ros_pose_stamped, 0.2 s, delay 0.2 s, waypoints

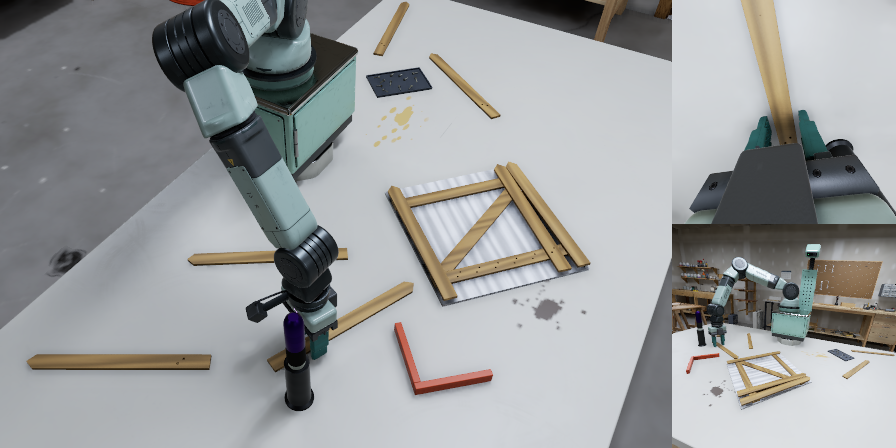R 317 -404 12, 0 0 -100, 91 -40 0, 41. Camera 681 -920 958, -36 59 -72, 85 52 0
pose: {position: {x: 0.3165, y: -0.4037, z: 0.0121}, orientation: {x: -0.838, y: -0.546, z: -0.001, w: 0.001}}
gripper: {position: 0.0411}

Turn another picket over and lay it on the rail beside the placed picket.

pose: {position: {x: 0.3164, y: -0.4036, z: 0.0119}, orientation: {x: -0.838, y: -0.545, z: -0.001, w: 0.004}}
gripper: {position: 0.0383}
